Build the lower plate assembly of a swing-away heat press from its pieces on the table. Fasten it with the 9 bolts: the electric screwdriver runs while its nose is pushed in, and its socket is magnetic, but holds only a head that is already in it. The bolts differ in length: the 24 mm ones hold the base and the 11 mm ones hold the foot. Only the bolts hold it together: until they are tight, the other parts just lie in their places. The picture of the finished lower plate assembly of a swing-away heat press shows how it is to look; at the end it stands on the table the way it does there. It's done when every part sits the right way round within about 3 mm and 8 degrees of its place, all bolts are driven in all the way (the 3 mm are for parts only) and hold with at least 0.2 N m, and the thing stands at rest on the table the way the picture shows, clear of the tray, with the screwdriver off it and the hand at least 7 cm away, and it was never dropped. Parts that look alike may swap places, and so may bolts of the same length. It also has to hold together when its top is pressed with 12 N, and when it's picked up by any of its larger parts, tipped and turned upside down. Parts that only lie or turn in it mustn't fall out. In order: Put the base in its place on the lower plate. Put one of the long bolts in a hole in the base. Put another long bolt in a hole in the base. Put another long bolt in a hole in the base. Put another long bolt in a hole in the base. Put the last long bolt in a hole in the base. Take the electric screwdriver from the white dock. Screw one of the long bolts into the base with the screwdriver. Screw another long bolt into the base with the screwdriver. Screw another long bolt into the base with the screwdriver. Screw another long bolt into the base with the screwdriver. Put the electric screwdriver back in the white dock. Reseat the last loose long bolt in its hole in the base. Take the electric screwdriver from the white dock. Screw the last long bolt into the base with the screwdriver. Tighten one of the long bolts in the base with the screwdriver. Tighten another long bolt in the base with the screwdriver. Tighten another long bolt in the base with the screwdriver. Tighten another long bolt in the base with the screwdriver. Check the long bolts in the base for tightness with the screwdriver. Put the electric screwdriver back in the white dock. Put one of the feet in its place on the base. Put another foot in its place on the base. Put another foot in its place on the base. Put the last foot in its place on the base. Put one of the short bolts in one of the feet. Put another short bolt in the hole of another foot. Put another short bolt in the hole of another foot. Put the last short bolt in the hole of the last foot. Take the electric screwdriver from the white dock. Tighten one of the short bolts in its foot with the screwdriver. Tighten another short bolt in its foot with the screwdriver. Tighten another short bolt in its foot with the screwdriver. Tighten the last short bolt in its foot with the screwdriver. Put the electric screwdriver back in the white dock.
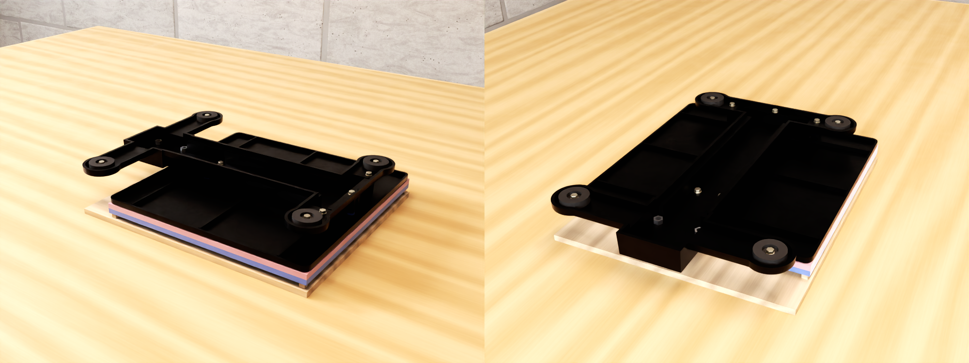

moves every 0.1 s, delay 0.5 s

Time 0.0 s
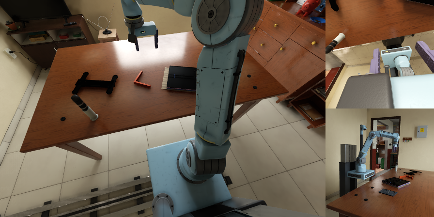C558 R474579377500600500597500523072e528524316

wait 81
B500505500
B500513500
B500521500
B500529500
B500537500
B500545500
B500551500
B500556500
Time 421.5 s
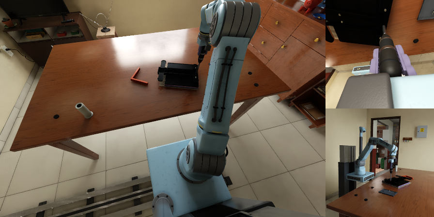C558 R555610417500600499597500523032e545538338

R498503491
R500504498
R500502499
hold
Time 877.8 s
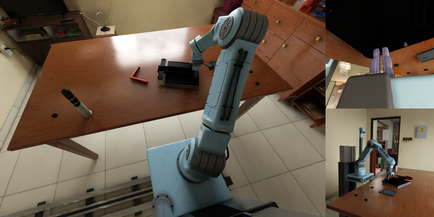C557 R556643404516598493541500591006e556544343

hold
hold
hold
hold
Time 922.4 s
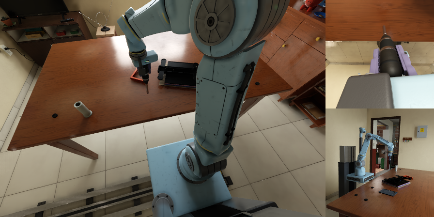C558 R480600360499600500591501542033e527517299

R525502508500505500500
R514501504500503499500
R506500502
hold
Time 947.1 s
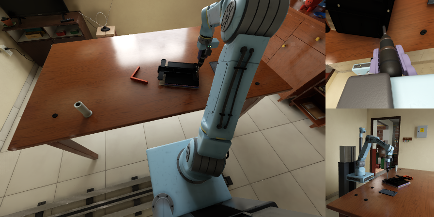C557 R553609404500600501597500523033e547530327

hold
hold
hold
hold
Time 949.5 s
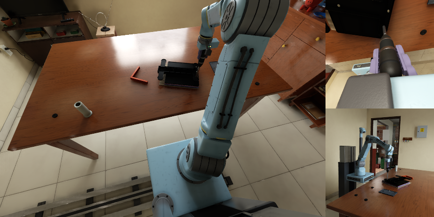C557 R553609404500600501597500523033e547530327

hold
hold
hold
hold
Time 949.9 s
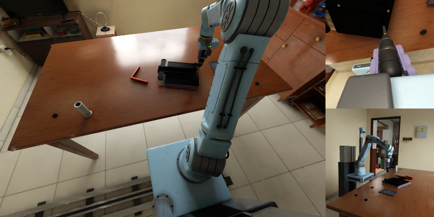C557 R553609404500600501597500523033e547530327

hold
hold
hold
hold
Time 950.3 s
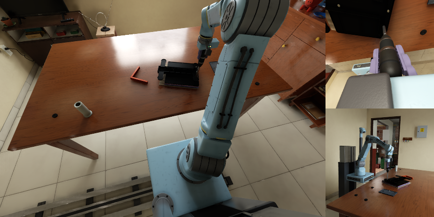C557 R553609404500600501597500523033e547530327

hold
hold
hold
hold
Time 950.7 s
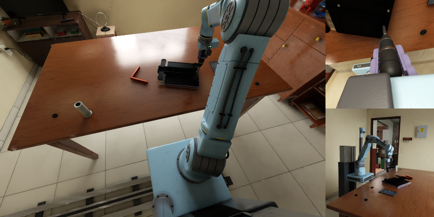C557 R553609404500600501597500523033e547530327

hold
hold
hold
hold
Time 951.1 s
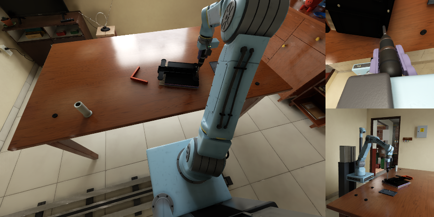C557 R553609404500600501597500523033e547530327

hold
hold
hold
hold
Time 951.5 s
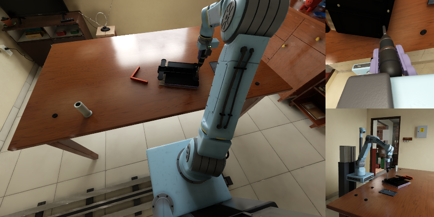C557 R553609404500600501597500523033e547530327

hold
hold
hold
hold
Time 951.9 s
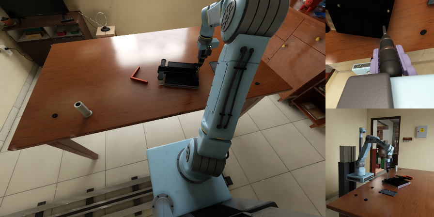C557 R553609404500600501597500523033e547530327

hold
hold
hold
hold
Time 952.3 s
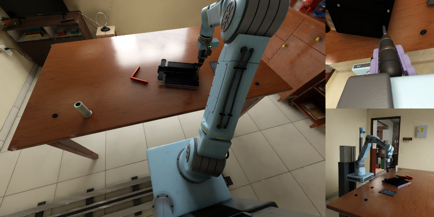C557 R553609404500600501597500523033e547530327

hold
hold
hold
hold
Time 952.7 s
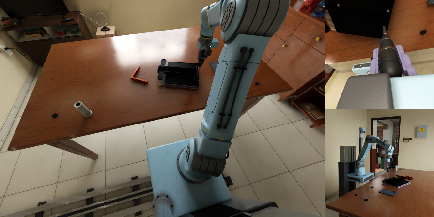C557 R553609404500600501597500523033e547530327

hold
hold
hold
hold
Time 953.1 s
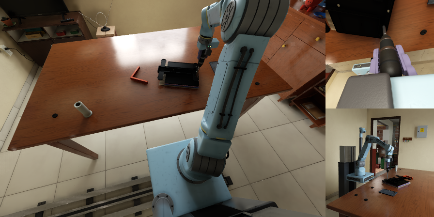C557 R553609404500600501597500523033e547530327

hold
hold
hold
hold
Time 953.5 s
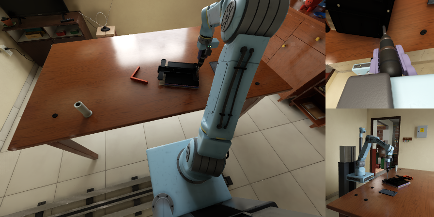C557 R553609404500600501597500523033e547530327

hold
hold
hold
hold
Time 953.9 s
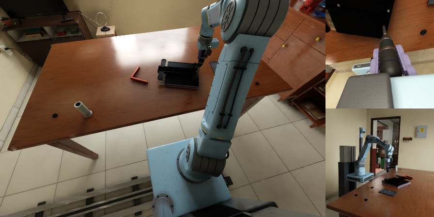C557 R553609404500600501597500523033e547530327

hold
hold
hold
hold
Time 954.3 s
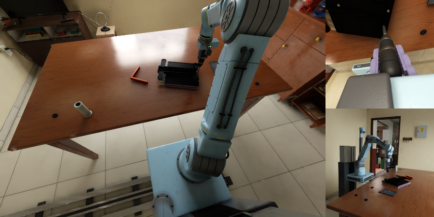C557 R553609404500600501597500523033e547530327

hold
hold
hold
hold
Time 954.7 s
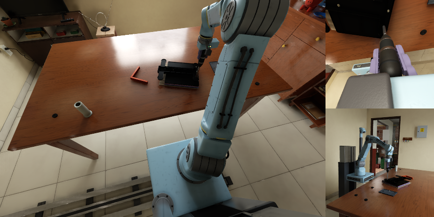C557 R553609404500600501597500523033e547530327

hold
R501504500
hold
hold
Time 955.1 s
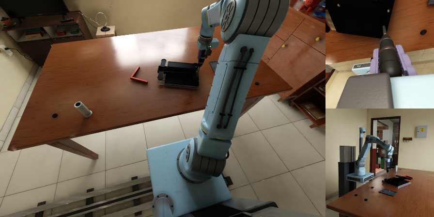C557 R553609404500600501597500523033e547530327

hold
hold
hold
hold
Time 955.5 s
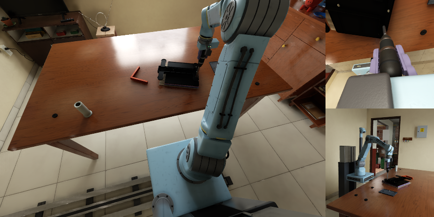C557 R553609404500600501597500523033e547530327

hold
hold
hold
hold
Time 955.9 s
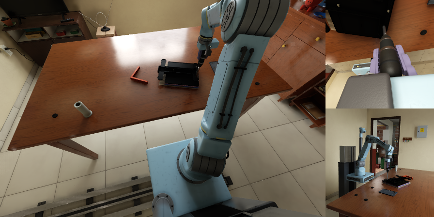C557 R553609404500600501597500523033e547530327

hold
hold
hold
hold
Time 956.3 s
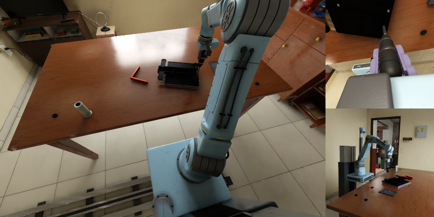C557 R553609404500600501597500523033e547530327

hold
hold
hold
hold
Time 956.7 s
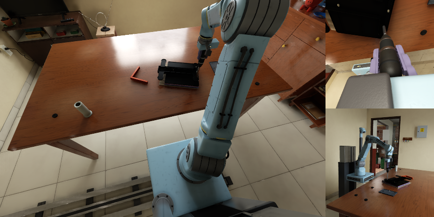C557 R553609404500600501597500523033e547530327

hold
hold
hold
hold
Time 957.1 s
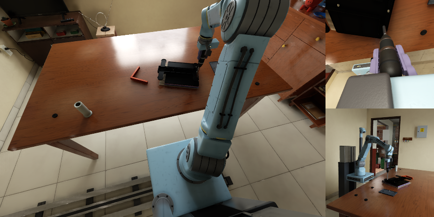C557 R553609404500600501597500523033e547530327

hold
hold
hold
hold
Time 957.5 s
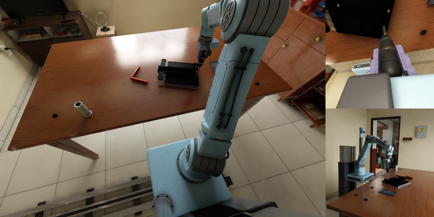C557 R553609404500600501597500523033e547530327

hold
hold
hold
hold
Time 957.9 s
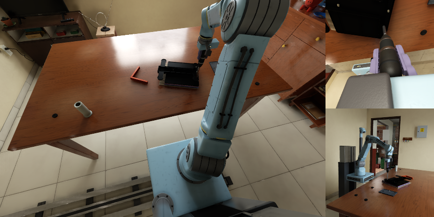C557 R553609404500600501597500523033e547530327

hold
hold
hold
hold
